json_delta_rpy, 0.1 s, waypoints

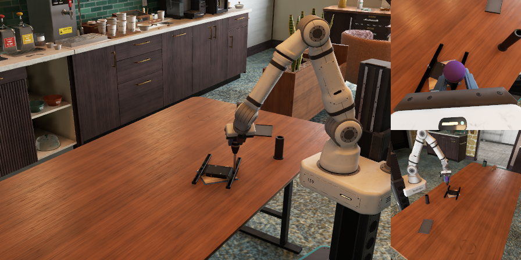R 298 -336 165, -31 -53 -79, -87 49 0, 37. Base. Camera 1498 866 930, -59 -71 -39, -77 64 0

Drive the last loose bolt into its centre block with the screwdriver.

{"arm": {"position": {"x": 0.0, "y": 0.7, "z": -2.2}, "rotation": {"roll": 0.9, "pitch": -0.5, "yaw": 0.3}, "grip": 0.00}}
